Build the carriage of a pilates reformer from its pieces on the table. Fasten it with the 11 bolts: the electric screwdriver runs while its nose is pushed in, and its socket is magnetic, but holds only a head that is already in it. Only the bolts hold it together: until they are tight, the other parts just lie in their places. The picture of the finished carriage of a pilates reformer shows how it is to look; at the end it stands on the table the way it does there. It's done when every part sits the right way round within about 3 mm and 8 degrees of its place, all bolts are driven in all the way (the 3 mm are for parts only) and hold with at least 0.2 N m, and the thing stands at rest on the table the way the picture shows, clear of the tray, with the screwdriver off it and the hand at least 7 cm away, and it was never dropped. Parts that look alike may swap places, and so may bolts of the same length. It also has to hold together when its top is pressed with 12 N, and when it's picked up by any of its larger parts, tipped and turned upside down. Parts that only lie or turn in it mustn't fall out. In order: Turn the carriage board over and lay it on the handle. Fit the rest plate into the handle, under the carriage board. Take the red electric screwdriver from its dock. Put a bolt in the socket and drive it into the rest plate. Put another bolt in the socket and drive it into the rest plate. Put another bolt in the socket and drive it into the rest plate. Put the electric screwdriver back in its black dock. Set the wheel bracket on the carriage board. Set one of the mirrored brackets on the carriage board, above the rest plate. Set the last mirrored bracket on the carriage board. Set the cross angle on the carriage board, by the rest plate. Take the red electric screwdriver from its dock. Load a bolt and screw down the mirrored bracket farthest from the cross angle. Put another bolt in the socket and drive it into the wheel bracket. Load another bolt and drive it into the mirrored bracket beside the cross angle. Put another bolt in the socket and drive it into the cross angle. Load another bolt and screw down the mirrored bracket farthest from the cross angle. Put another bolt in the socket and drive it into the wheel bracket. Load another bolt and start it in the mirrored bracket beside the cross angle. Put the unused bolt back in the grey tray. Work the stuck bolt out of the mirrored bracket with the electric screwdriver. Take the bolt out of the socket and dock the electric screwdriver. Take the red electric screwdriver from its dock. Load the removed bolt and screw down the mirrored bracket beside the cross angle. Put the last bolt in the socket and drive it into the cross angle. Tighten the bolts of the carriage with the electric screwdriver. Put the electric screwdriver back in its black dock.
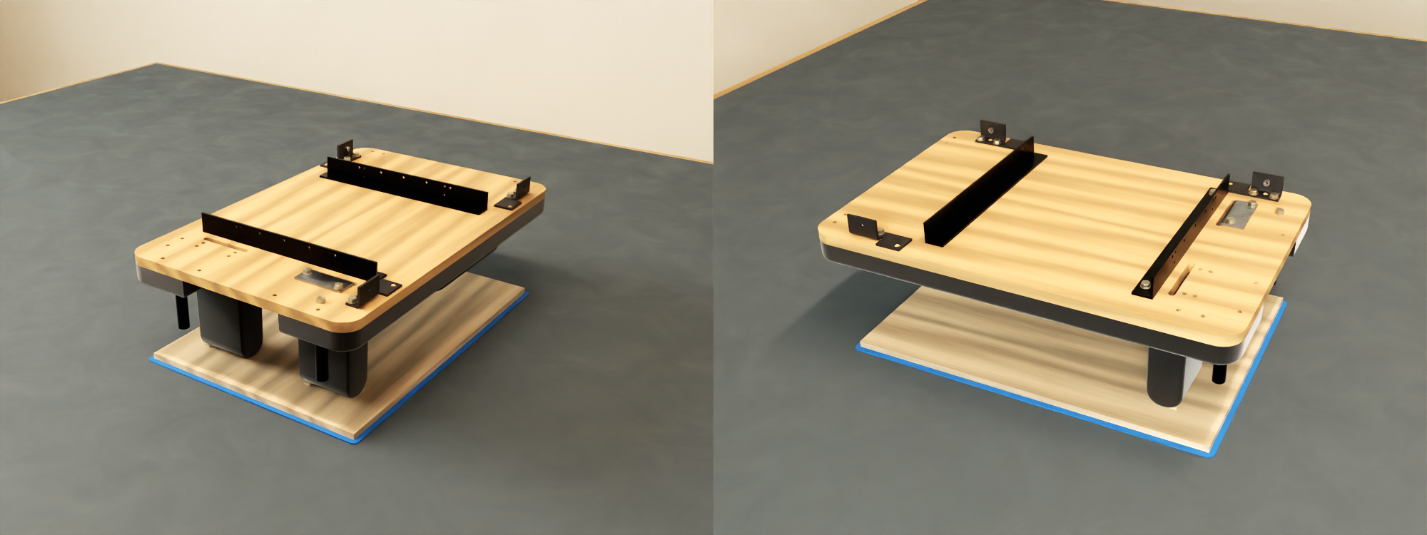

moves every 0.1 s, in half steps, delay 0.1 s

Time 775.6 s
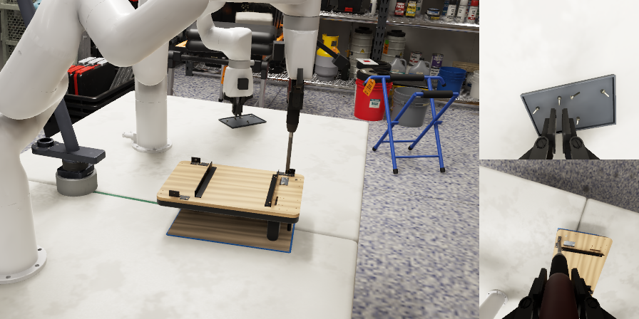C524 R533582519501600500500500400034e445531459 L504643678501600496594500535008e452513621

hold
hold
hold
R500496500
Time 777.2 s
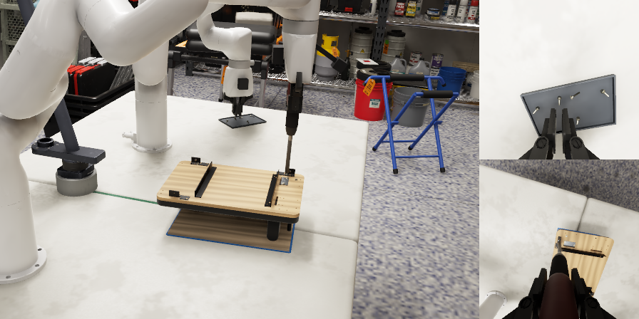C524 R533584519501600500500500400034e445531459 L504643678501600496594500535008e452513621

R500498500
hold
hold
hold
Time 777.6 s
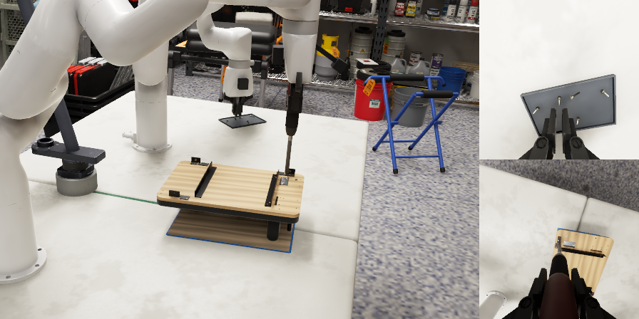C524 R533584519501600500500500400034e445531459 L504643678501600496594500535008e452513621

hold
hold
hold
hold
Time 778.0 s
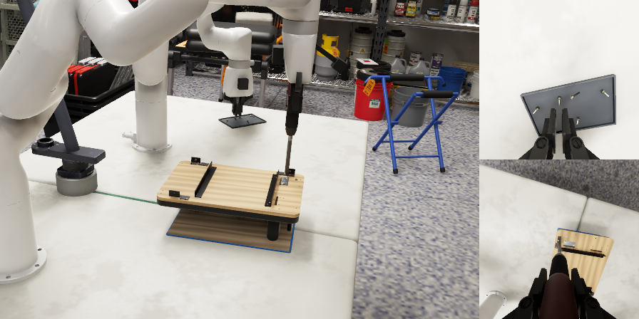C524 R533584519501600500500500400034e445531459 L504643678501600496594500535008e452513621

hold
hold
hold
hold
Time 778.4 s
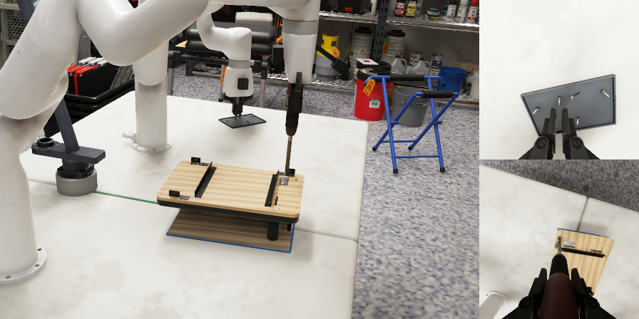C524 R533584519501600500500500400034e445531459 L504643678501600496594500535008e452513621

hold
hold
hold
hold
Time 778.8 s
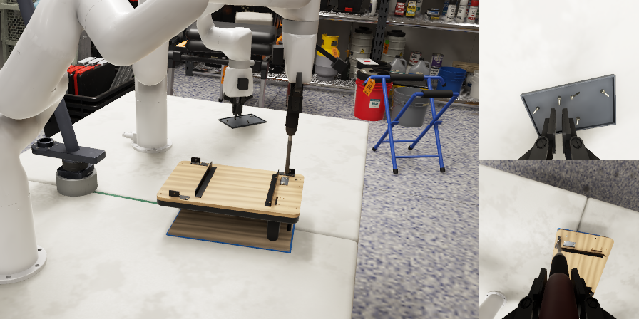C524 R533584519501600500500500400034e445531459 L504643678501600496594500535008e452513621

hold
hold
hold
hold
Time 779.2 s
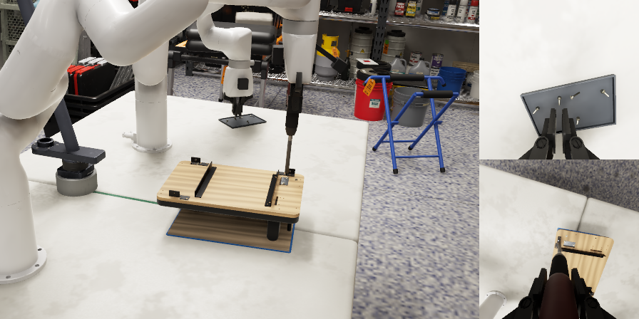C524 R533584519501600500500500400034e445531459 L504643678501600496594500535008e452513621

hold
hold
hold
hold
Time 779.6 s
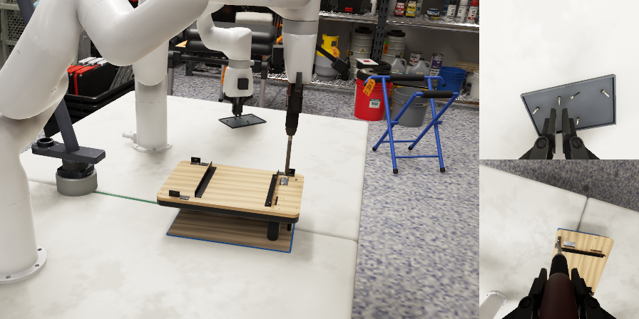C524 R533584519501600500500500400034e445531459 L504643678501600496594500535008e452513621

hold
hold
hold
hold
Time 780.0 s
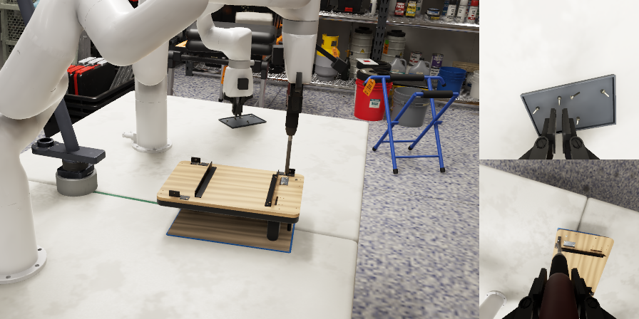C524 R533584519501600500500500400034e445531459 L504643678501600496594500535008e452513621

hold
hold
hold
hold
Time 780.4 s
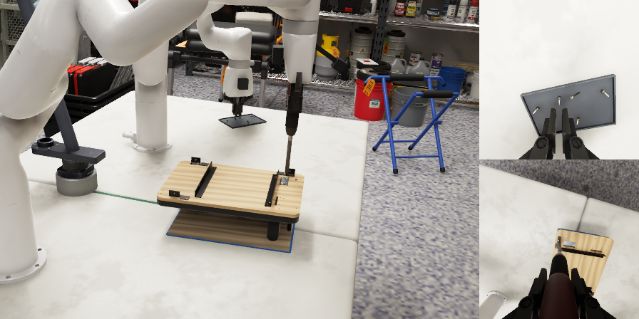C524 R533584519501600500500500400034e445531459 L504643678501600496594500535008e452513621

hold
hold
hold
hold
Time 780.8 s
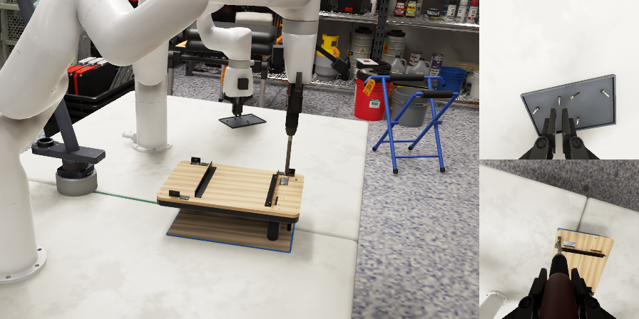C524 R533584519501600500500500400034e445531459 L504643678501600496594500535008e452513621

hold
hold
hold
hold
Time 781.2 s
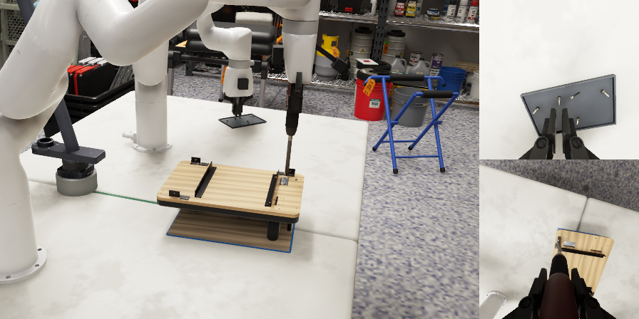C524 R533584519501600500500500400034e445531459 L504643678501600496594500535008e452513621

hold
hold
hold
hold
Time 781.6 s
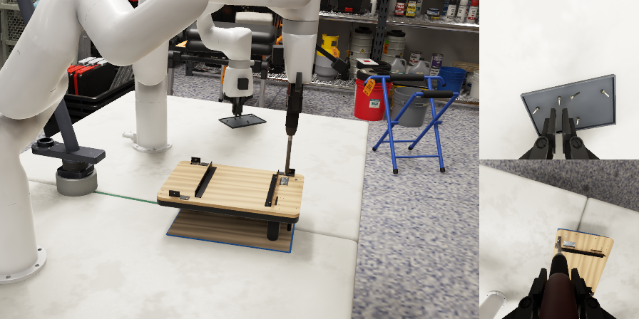C524 R533584519501600500500500400034e445531459 L504643678501600496594500535008e452513621

hold
hold
hold
hold
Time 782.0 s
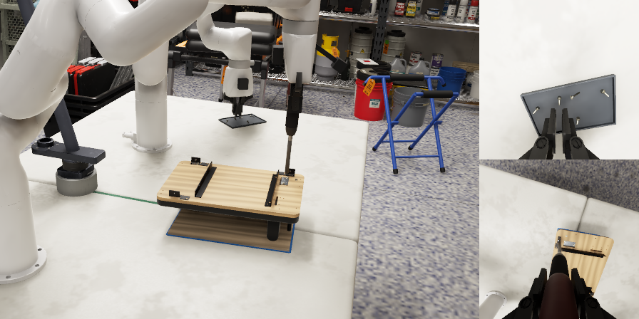C524 R533584519501600500500500400034e445531459 L504643678501600496594500535008e452513621

hold
hold
hold
hold
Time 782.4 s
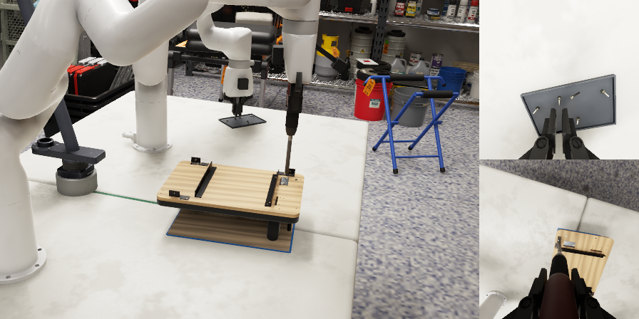C524 R533584519501600500500500400034e445531459 L504643678501600496594500535008e452513621

hold
hold
hold
hold
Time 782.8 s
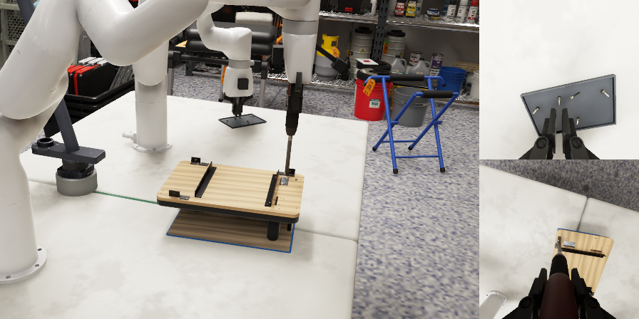C524 R533584519501600500500500400034e445531459 L504643678501600496594500535008e452513621

hold
hold
hold
hold
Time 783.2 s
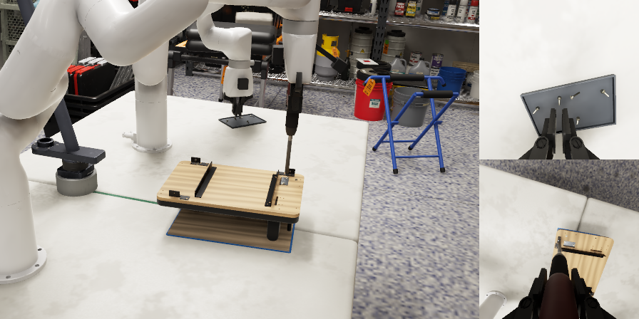C524 R533584519501600500500500400034e445531459 L504643678501600496594500535008e452513621

hold
L500502500
R500502500 L500506500
R502504501 L500512500
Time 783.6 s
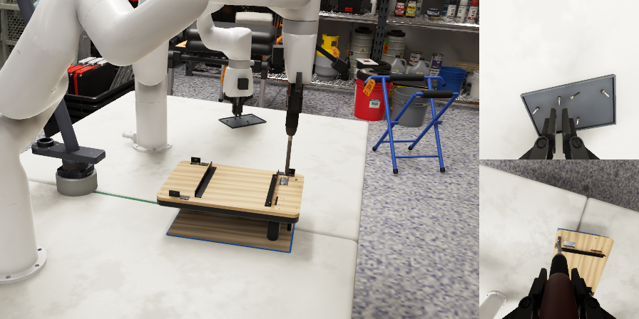C524 R533584519501600500500500400034e445531459 L504643678501600496594500535008e453513621

R502508501 L499518502
R500510500 L497522501
R500512500 L499520502
R500514500 L500516500
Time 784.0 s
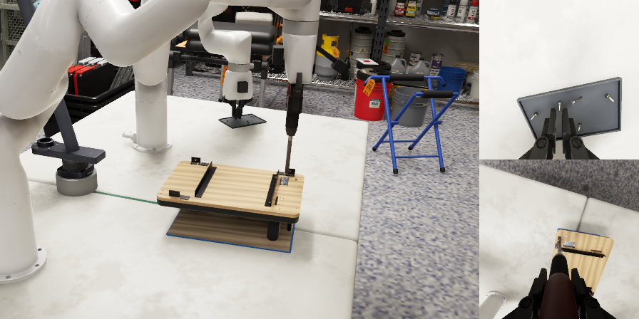C524 R533584519501600500500500400034e445531459 L504647678501600496594501535008e457515622

R500516500 L500512500
R500516500 L500508500
hold
L498506499500500500495
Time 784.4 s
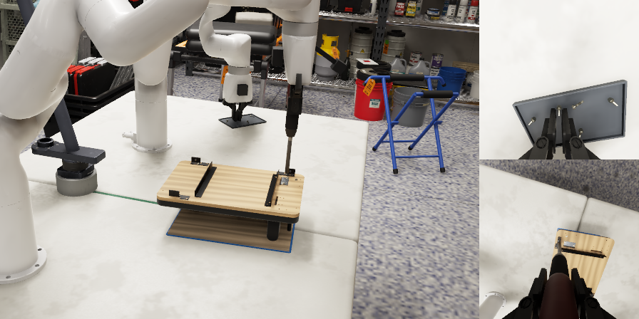C524 R533585519502600500500500400034e445531459 L504648678501600496594500535008e458515622

hold
hold
R500514500
L498502499
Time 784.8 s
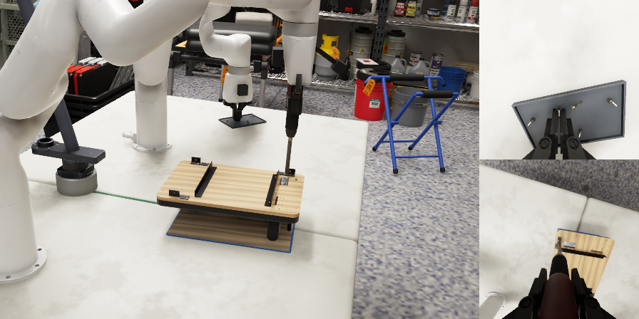C524 R533585519502600500500500400034e445531459 L504648678501600497594500535003e458515622

hold
hold
hold
R501514498
